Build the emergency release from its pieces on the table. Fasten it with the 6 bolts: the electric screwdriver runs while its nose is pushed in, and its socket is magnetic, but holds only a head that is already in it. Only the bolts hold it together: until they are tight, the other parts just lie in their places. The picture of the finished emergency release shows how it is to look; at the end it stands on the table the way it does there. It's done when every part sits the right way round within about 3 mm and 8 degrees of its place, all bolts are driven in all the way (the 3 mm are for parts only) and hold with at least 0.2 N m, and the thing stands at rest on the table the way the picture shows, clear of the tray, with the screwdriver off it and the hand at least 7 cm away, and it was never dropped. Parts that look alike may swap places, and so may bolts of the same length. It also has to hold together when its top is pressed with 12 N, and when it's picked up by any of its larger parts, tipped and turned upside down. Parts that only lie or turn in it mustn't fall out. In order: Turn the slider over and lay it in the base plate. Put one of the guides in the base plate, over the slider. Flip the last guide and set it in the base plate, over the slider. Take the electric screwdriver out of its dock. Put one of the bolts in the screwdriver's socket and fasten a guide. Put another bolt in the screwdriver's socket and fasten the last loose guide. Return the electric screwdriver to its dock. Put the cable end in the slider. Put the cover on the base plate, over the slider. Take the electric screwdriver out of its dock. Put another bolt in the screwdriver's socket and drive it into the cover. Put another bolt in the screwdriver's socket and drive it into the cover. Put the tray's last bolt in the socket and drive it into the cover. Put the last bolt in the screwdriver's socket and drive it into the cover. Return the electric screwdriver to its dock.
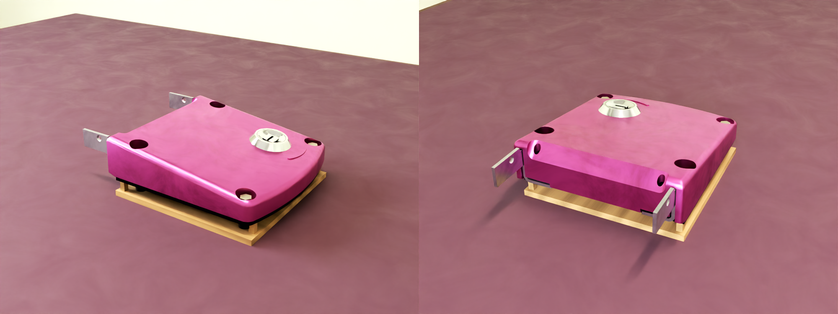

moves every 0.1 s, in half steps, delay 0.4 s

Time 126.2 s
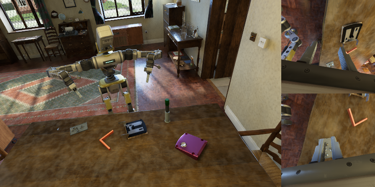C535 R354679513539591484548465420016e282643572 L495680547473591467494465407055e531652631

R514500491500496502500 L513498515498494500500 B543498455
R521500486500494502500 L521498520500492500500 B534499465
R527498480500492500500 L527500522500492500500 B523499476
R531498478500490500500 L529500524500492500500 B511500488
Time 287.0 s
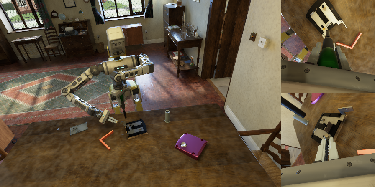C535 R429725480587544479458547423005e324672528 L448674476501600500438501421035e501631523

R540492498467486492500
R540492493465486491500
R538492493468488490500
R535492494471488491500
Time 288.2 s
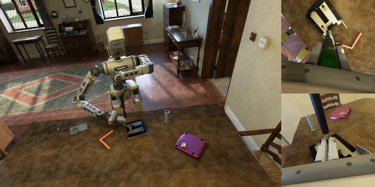C535 R449718477597519484483500401005e340696531 L448674476501600500438501421035e501631523

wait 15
R500498500
R503492499
R503490499
R502492501
R500494500
R500494500
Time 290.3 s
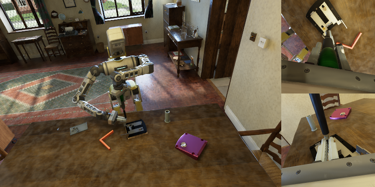C535 R449718477597519484483501401005e340696530 L448674476501600500438501421035e501631523

R498492499
R497490501
R500490500
R502490501
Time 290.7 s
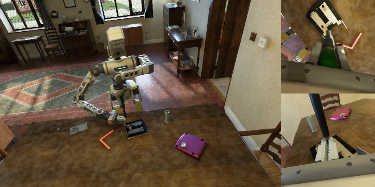C535 R449716477597519484483501401005e339695530 L448674476501600500438501421035e501631524

R502490501
hold
R500492500
hold
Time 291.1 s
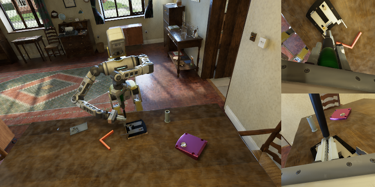C535 R449716477597520484483501401005e339694529 L448673476501600500438501421035e501631524

hold
hold
hold
hold
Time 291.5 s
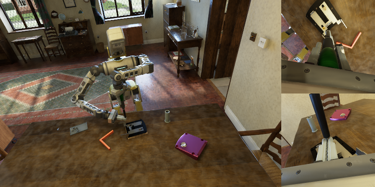C535 R449715477597520484483500401003e338694529 L448673476501600500438501421035e501631524

hold
hold
R502500501
R500506500
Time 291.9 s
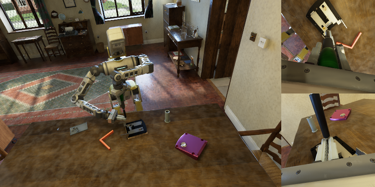C535 R449715477597519484483501401005e338694529 L448673476501600500438501421035e500631524

R499510502
R498514499
R498514499
R498512499
R500506500
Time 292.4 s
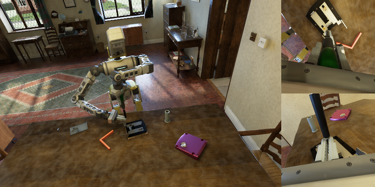C535 R449715477597519484483501401005e339694529 L448674476501600500438501421035e500631524

hold
hold
hold
hold
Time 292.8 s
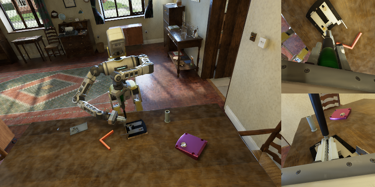C535 R449718477597519484483500401005e340696530 L448674476501600500438501421035e501631523

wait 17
R502498501497500495500
R501494503495500490500
R499494502495500490500
R498494499
R498494499
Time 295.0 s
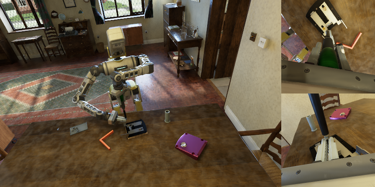C535 R449718477597518484483500401005e340696530 L448674476501600500438501421035e501631523

R500494500
R502494501
R502492501
R502492501
